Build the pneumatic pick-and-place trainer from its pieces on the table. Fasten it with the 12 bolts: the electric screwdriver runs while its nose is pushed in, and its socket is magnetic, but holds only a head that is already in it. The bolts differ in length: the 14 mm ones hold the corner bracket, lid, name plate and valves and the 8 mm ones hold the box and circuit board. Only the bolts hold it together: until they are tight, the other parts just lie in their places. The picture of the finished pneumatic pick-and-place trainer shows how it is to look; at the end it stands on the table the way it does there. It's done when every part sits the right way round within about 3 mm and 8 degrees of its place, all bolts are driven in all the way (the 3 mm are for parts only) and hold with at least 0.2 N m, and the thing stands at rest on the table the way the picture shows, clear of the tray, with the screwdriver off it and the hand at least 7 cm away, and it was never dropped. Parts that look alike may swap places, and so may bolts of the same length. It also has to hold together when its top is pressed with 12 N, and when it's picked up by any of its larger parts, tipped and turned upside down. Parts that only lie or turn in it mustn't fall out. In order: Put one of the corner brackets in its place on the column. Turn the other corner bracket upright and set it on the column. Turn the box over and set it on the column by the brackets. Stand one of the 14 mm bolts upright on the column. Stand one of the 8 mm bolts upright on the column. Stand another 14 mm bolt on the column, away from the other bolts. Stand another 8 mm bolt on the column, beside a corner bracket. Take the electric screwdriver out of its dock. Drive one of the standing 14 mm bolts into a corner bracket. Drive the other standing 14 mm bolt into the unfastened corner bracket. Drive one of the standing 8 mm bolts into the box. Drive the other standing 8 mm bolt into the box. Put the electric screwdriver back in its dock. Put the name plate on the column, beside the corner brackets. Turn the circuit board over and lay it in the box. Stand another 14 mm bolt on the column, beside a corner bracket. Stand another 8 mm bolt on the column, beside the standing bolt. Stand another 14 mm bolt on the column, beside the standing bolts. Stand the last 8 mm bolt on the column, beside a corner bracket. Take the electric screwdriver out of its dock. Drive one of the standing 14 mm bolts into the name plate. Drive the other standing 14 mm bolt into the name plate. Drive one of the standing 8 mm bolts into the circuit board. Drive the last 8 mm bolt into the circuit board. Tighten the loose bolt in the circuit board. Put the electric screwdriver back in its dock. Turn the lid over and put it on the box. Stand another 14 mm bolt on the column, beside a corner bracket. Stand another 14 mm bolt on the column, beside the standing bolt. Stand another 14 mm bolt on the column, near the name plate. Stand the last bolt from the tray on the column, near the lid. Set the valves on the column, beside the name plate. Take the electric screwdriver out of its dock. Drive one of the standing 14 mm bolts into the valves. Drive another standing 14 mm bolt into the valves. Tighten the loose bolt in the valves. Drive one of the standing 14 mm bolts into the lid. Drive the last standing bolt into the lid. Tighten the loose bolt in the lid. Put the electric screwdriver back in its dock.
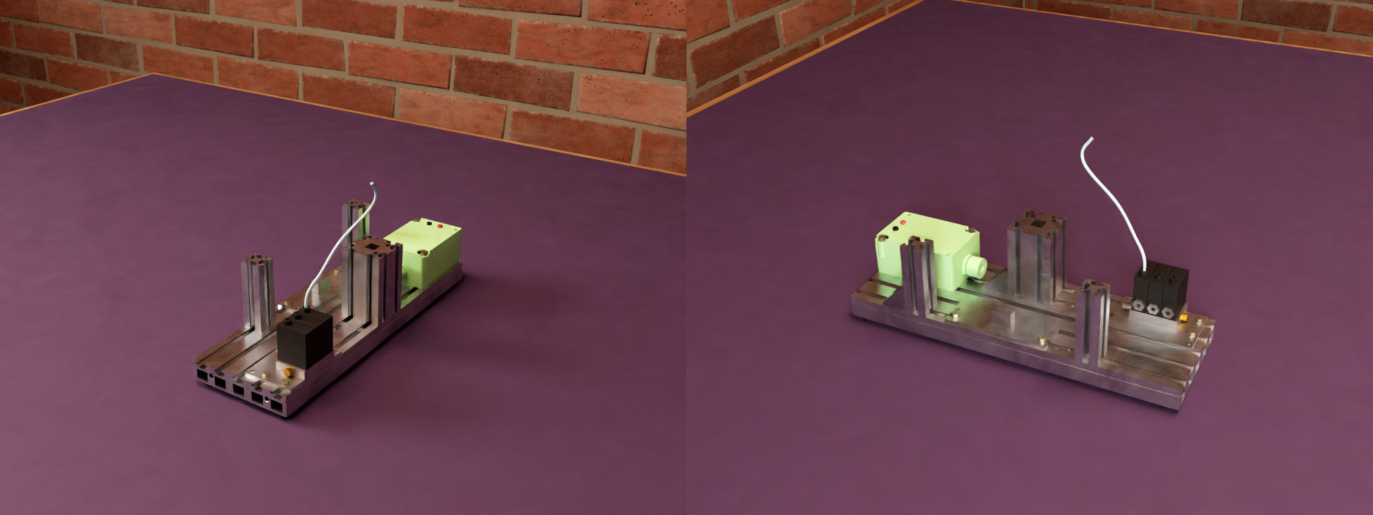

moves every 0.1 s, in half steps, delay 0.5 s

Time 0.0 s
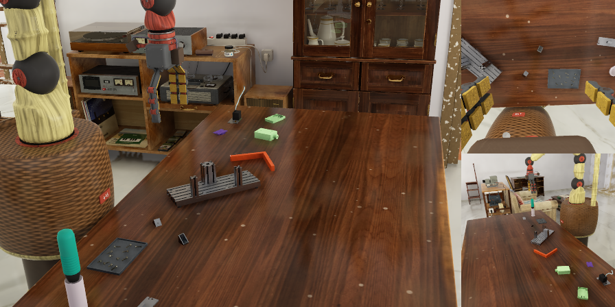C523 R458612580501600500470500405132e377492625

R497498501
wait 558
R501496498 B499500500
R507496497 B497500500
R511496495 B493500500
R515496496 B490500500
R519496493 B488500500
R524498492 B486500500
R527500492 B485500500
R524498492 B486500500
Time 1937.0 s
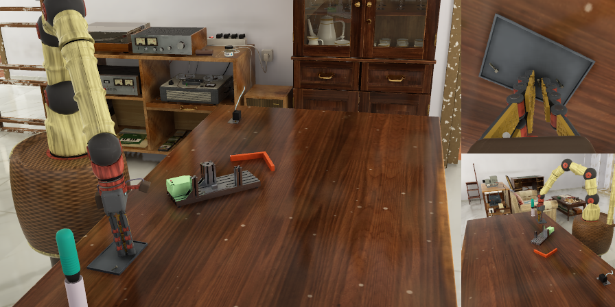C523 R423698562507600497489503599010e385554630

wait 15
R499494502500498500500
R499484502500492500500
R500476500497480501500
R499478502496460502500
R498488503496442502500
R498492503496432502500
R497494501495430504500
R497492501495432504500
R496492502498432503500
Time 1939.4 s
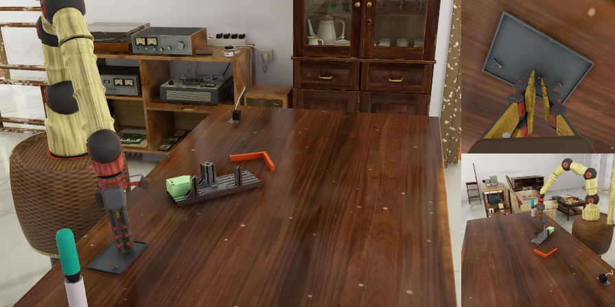C523 R423695562506600497470505595010e385552632

R496492502498432503500
R496494502496430502500
R498494503496430502500
R498492503496432502500
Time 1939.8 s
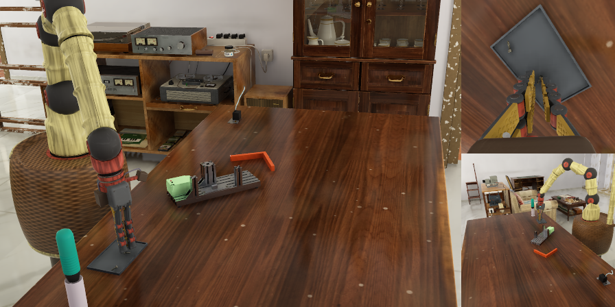C523 R423695562506600497432506574010e385552632

R499490502498432503500
R497492501498432503500
R497494501498430503500
R497494505498430503500
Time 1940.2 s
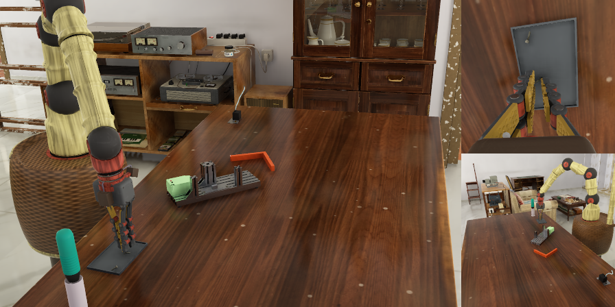C523 R423694562505600497406506532010e385552632

R497492505496432502500
R496492502497432501500
R497494501499432502500
R497494501499430504500
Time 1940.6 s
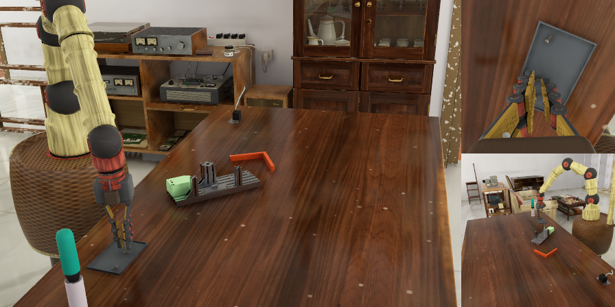C523 R423693563504600498401504484010e385552632

R497494501498430503500
R497492501499432502500
R496492502499432502500
R496492502499432502500
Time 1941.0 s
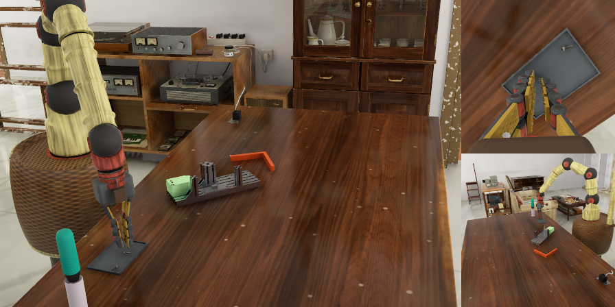C523 R423692564504600499425502434010e385552632

R499494502499432502500
R497492501501434503500
R493490503501442503500
R492494502500456500500
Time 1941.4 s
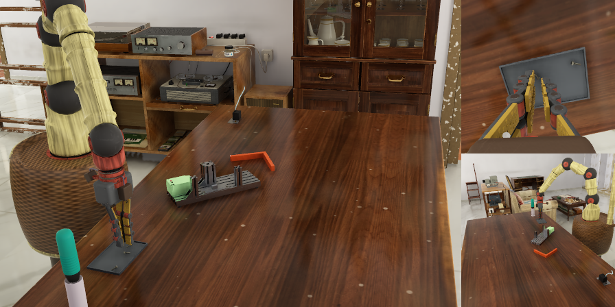C523 R422691564503600499465500406010e385551632

R493508503500476500500
R496520502500492500500
R501522503
R501516503
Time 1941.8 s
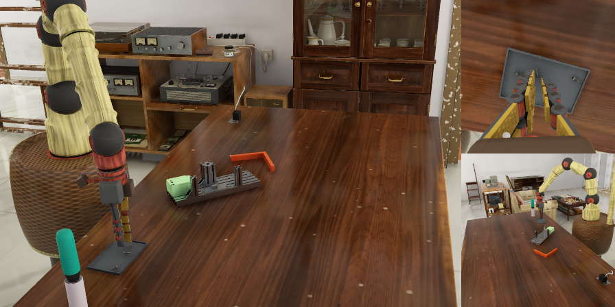C523 R421690564501600501508500400010e385551632

R501506503
hold
hold
hold
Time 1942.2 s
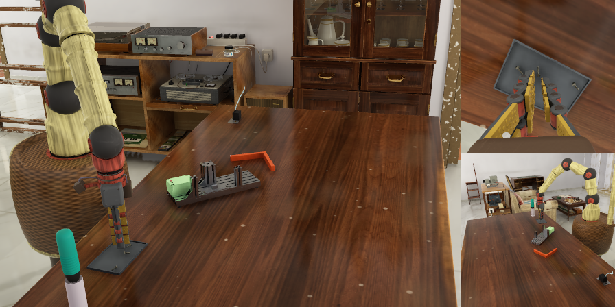C523 R420695564501600501515501401010e386553630

hold
hold
hold
hold
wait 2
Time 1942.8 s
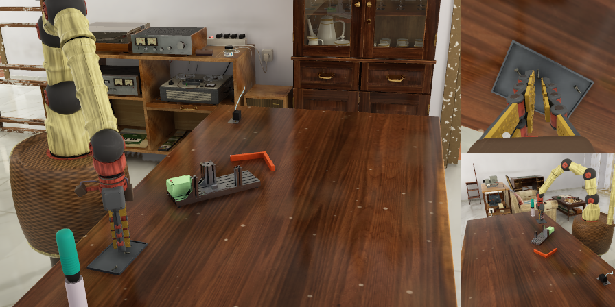C523 R421695564502600501515501401010e386553630

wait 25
R499502502
R499512502500498500500
R497514501
hold
R498498503
hold
hold
hold
hold
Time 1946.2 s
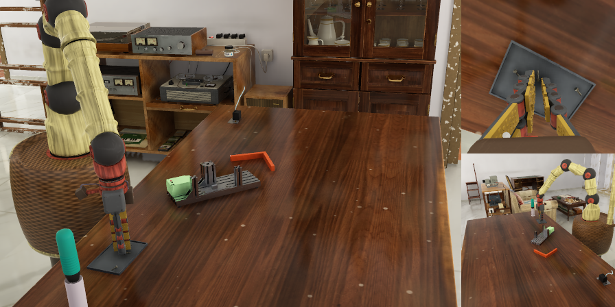C523 R420698564501600501516501401010e387555629

hold
hold
hold
hold
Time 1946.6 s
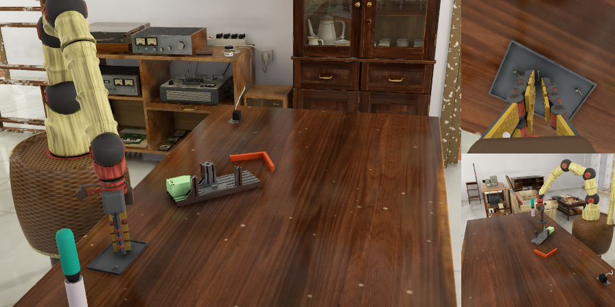C523 R420698564501600501516501401010e387555629

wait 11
R499498502
hold
R499502502
R499502502
R497502501
R497500501
R496502502
R498502503
R499496502
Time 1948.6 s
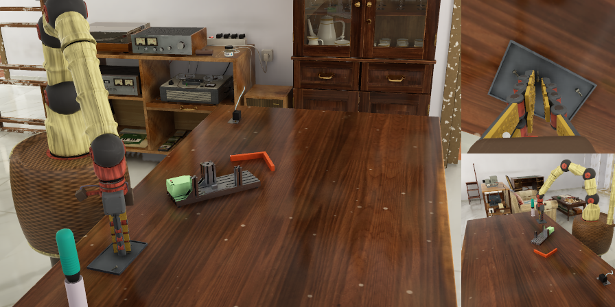C523 R420699564501600501516501401010e387555628

hold
hold
hold
hold
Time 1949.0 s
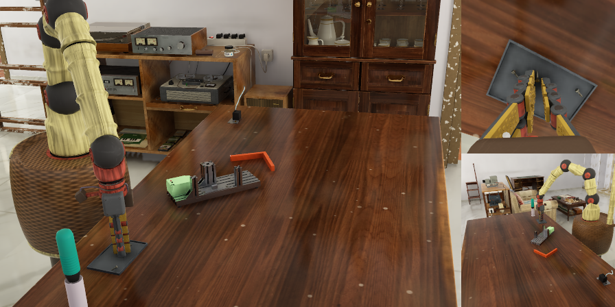C523 R420699564502600501516500401010e387555628

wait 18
R499496504498500499497
hold
hold
R499498502500500500504
hold
hold
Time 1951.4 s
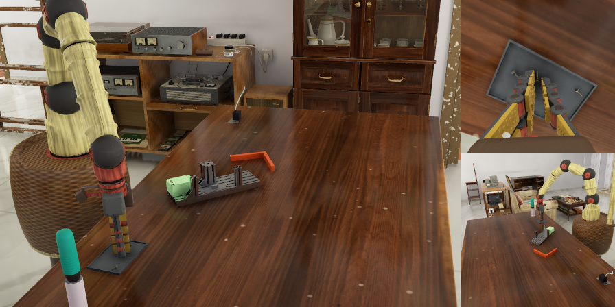C523 R420699564501600501516501401010e387555628

R499496502500500500506
hold
hold
hold
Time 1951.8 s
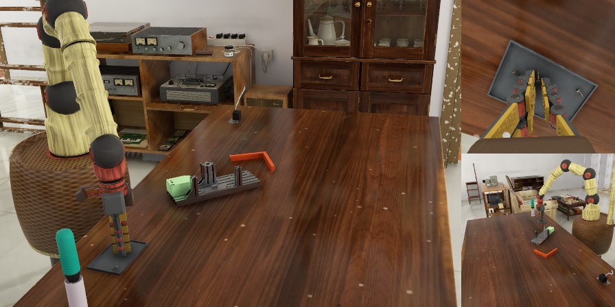C523 R420699564502600500516500401007e387555628

hold
hold
hold
hold
hold
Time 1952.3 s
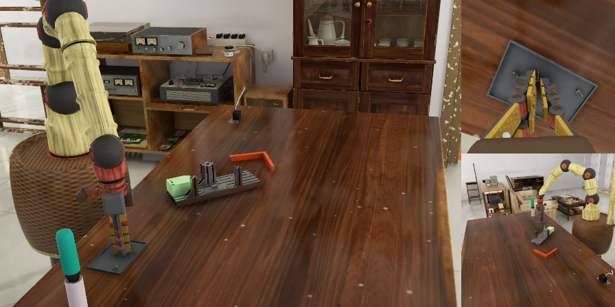C523 R420699564502600501516500401007e387555628

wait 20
R499486502
R499464502
R506448513505506503500
R518444534516518505500
R533452548528532509500
R542462552537544513500
R545468551545552515500
R541474551548554515500
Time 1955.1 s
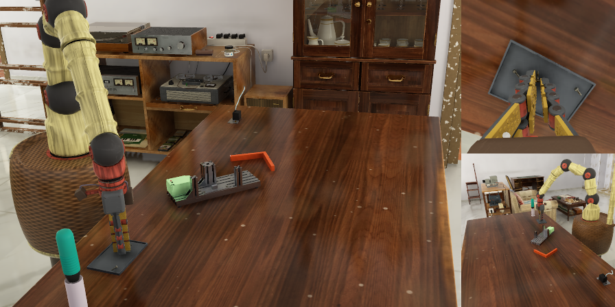C523 R420695564502600501515500401007e386552631

R540476553546554514500
R540478555546556514500
R542478556546556514500
R542480556546556514500
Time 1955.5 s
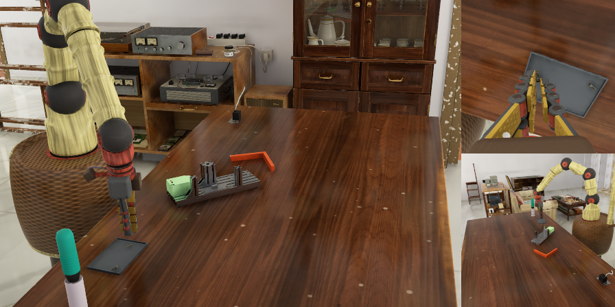C523 R429685574496597525485524404007e391553628

R543480558546554514500
R545476556548554515500
R546476557548556515500
R546478557546556514500
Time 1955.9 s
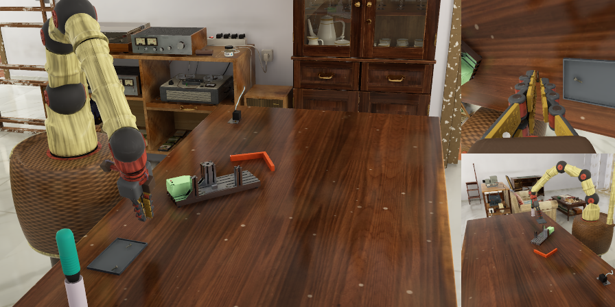C523 R437681583501586551453545424007e395560619

R546480557546556514500
R545482556546556514500
R545484556546556514500
R545484556546556514500
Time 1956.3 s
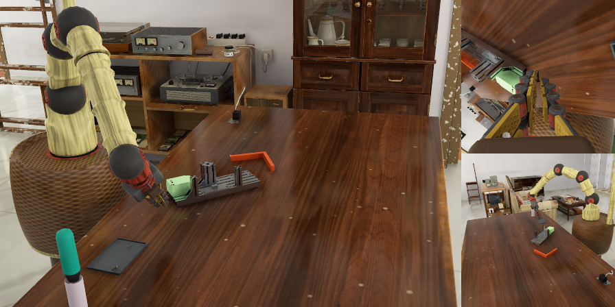C523 R446677593516567572425556464007e396565614

R543484558546556514500
R541484558545556515500
R541488558545556515500
R540490560545556515500
